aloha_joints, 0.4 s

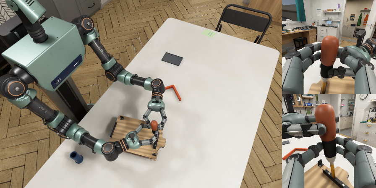R joints 21 -3 81 79 -57 14, 661 -19 211, 55 84 0, 84 -55 1, 23, tips 0 -19 145, 12 19 146, -12 21 146. L joints 29 -5 76 79 -67 17, 661 -13 252, 39 -92 0, -92 -39 0, 26, tips 0 22 144, 12 -20 146, -12 -22 146. Torso joints 671. Base. Camera 832 -345 1088, -32 46 -83, 86 51 -5
[0.513, -0.084, 1.333, 1.382, -1.161, 0.294, 0.21, 0.000, 0.022, 0.144, 0.012, -0.020, 0.146, -0.012, -0.022, 0.146, 0.372, -0.055, 1.421, 1.376, -0.997, 0.250, 0.18, 0.000, -0.019, 0.145, 0.012, 0.019, 0.146, -0.012, 0.021, 0.146, 0.671, 0.000, 0.000, 0.000]

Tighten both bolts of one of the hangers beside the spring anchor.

[0.449, -0.101, 1.430, 1.354, -1.173, 0.337, 0.09, 0.000, -0.010, 0.129, 0.012, 0.003, 0.136, -0.012, 0.004, 0.135, 0.304, -0.043, 1.517, 1.370, -1.011, 0.290, 0.06, 0.000, 0.012, 0.130, 0.012, -0.005, 0.135, -0.012, -0.008, 0.132, 0.671, 0.000, 0.000, 0.000]
